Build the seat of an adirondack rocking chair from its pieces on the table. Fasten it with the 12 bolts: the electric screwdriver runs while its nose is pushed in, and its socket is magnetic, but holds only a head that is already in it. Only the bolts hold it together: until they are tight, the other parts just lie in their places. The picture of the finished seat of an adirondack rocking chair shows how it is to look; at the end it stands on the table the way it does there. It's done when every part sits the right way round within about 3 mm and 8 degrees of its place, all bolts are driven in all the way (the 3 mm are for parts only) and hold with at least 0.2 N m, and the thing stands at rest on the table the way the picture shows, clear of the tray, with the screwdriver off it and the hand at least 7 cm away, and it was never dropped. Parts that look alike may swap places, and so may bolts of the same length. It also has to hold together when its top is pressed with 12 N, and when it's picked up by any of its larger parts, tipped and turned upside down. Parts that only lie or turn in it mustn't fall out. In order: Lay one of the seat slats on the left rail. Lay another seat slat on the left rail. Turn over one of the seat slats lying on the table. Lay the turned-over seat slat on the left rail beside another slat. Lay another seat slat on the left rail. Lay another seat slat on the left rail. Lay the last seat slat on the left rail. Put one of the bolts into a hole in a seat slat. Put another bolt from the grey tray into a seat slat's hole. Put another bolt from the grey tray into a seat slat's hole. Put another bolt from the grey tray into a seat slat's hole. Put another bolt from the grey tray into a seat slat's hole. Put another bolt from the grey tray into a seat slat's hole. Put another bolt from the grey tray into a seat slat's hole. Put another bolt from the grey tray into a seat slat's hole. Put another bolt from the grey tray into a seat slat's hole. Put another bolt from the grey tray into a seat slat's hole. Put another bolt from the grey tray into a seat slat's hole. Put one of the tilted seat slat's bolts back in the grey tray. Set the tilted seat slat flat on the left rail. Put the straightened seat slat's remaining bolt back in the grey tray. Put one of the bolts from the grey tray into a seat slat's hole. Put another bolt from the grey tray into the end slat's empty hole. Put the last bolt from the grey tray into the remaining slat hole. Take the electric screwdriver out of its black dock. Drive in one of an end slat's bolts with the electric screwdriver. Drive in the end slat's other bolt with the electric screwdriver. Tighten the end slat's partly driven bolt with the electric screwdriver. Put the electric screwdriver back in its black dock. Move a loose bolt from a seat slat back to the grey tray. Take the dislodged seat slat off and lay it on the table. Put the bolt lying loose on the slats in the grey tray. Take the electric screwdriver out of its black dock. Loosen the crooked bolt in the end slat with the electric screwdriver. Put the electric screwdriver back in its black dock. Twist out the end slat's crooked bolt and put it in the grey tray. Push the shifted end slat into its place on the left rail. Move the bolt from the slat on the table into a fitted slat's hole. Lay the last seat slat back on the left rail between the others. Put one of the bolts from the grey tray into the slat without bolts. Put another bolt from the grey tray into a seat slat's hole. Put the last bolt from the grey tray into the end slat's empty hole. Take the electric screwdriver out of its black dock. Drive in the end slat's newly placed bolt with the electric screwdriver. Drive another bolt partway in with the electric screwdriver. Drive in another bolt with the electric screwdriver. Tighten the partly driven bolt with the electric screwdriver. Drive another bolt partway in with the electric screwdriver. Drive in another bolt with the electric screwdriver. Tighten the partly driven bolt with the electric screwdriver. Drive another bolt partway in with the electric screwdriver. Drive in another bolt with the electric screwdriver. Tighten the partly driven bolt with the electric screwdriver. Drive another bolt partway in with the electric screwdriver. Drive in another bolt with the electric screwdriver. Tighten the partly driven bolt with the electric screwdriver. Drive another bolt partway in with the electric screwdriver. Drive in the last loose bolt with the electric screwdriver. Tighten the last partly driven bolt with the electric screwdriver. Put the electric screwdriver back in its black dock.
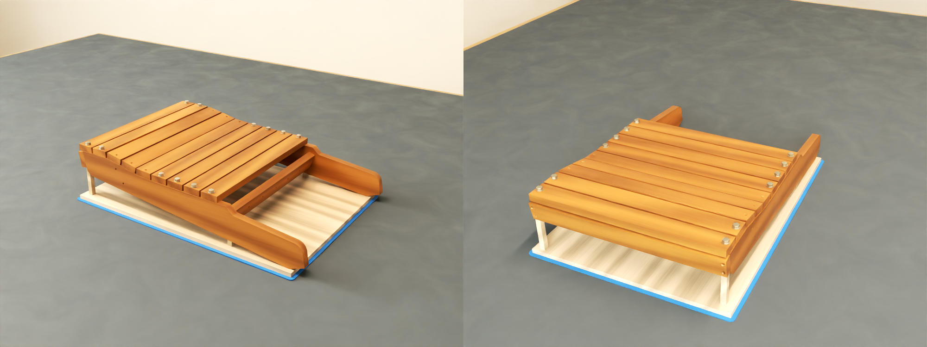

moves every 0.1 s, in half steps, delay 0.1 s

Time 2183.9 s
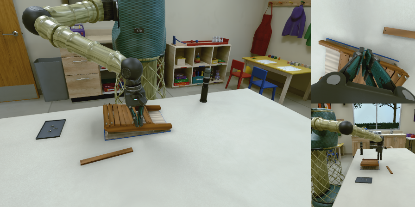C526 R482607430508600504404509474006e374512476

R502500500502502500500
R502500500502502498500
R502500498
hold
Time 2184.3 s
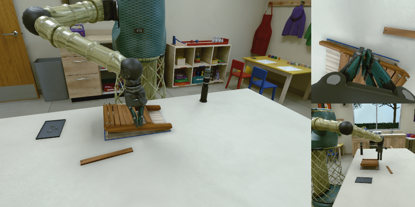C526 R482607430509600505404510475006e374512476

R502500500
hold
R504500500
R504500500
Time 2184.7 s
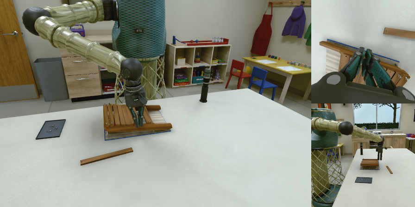C526 R483607430509599505404510475006e374512476

R504502500
hold
hold
hold
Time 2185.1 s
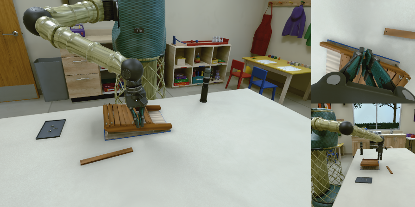C526 R483607430509599505404510475006e375513476

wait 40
R500502500
R500504500
hold
R500502502
R500502502
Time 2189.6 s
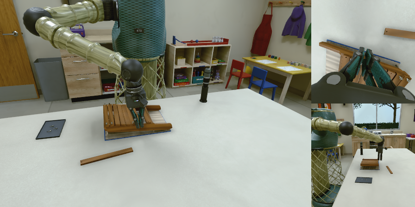C526 R483608430509599505404510475006e375513476

hold
hold
hold
hold
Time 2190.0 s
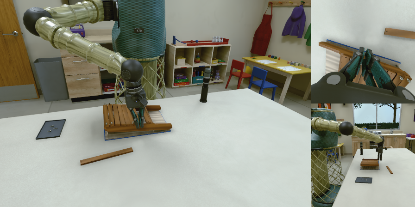C526 R483608430509599505404510475006e375513476

hold
hold
hold
hold
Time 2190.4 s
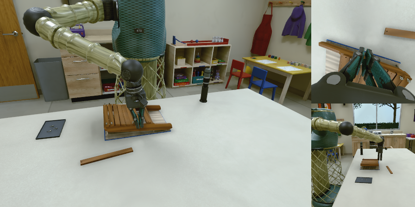C526 R483608430509599504404510475006e375513476

hold
hold
hold
hold
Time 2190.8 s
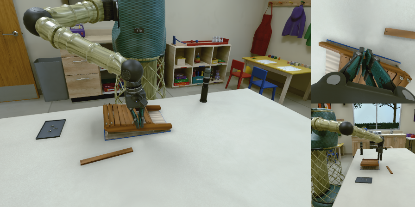C526 R483608430509599504404510475006e375513476

hold
R500500500500500500514
R500500500500500500508
hold
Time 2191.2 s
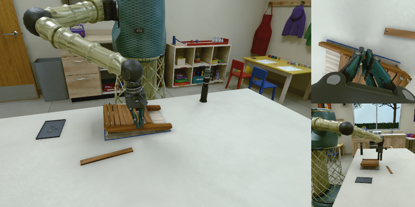C526 R483608430509599504404510475008e375513476

hold
hold
hold
hold
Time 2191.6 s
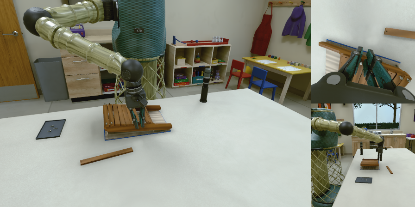C526 R483608430509599505404510475014e375513476

hold
hold
hold
hold
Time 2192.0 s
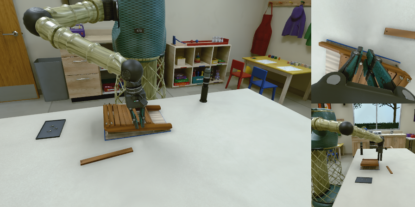C526 R483608430509599505404510475014e375513476

hold
hold
hold
hold
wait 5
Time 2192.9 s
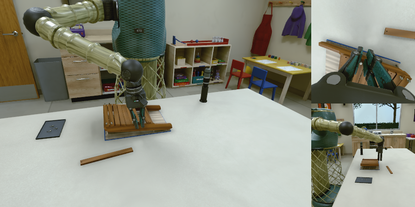C526 R483608430509599505404510475014e375513476

hold
hold
hold
hold
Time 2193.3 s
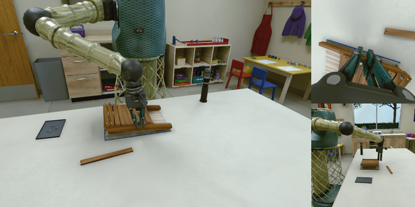C526 R483608430509599505404510475014e375513476

hold
hold
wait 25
R502494500
R502476500
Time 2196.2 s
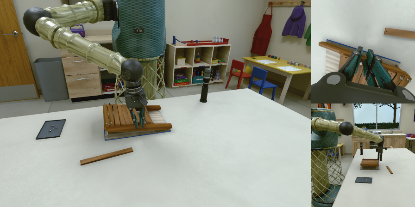C526 R483608430509599505404510475014e375513476

R500462496498506504500
R495460484497520512500
R492470472493534520500
R490490467488546527500
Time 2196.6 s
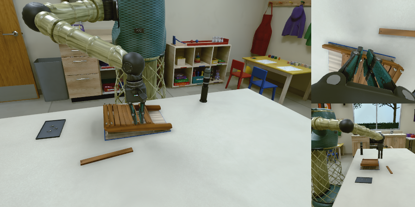C526 R482601427504600502401504484014e376508476

R488504465482554529520e553480485
R488512465478556529500
R488516467476556530500
R488518467472554528500
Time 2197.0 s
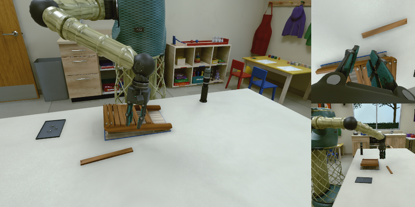C526 R480602420482598492404484524035e386503472

R488516465468554526500
R488516467465552524500
R490518467461552524500e568516492
R490522469457548523500
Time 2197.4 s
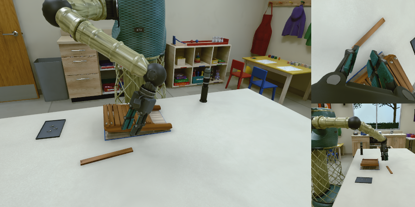C526 R477605413459589482426479564034e400503470

R490526473455546521500
R491524477455544519500
R493532484461536514500
R497536488475520510500
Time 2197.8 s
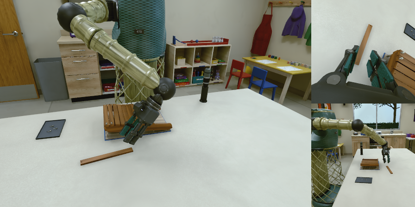C526 R475611407439575473454494589034e414508469

R498536492
R500520498496500500500
R498504500498500500500
hold
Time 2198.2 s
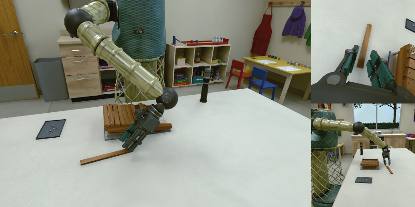C526 R474616405436571471460501592034e420513469

hold
hold
hold
hold
hold
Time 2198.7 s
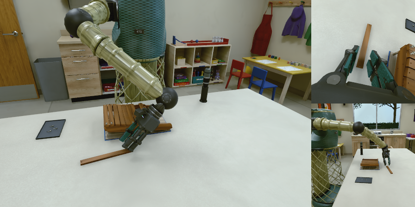C526 R474616405435571471460500592034e420513469

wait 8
R500502502
R500506502
R500508500
R502508500
R502506500
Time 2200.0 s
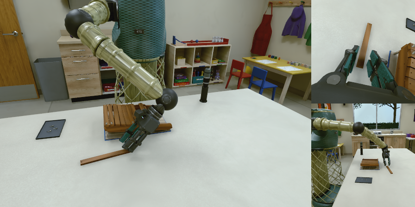C526 R474618405435571471460500592034e420514469

R500506500
R500506500
R500508500
R500508500
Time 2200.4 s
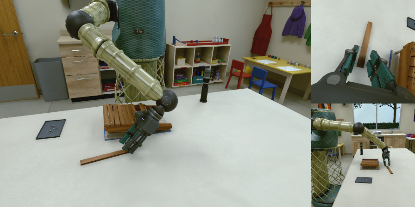C526 R474619406435571471460500592034e421515470

R500506500
R500506502
R500500500
hold
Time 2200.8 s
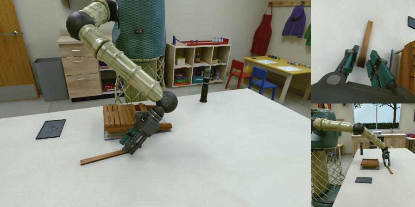C526 R474620406435571471460500592034e421516470

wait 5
R500498500
hold
R500496500
hold
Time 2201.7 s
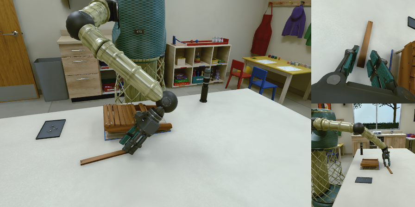C526 R474620405435571471460500592034e421516470

hold
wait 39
R500502502
hold
R500502500
